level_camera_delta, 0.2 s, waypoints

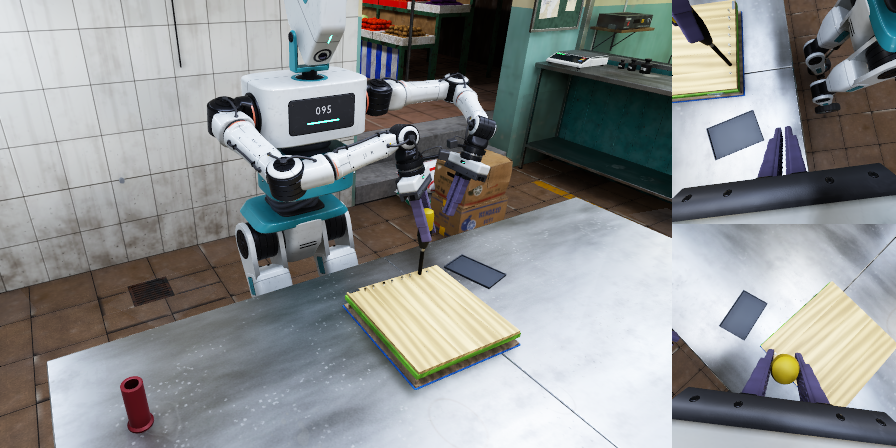R 248 621 1114, 31 94 -13, -40 0 -92, 37. L 352 666 1334, -29 94 -18, -51 1 86, 6. Base. Camera 1555, 1 47 88, 100 -2 0

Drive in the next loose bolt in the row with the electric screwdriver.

R500504500499500499489 L500500500500499501502 B500500500
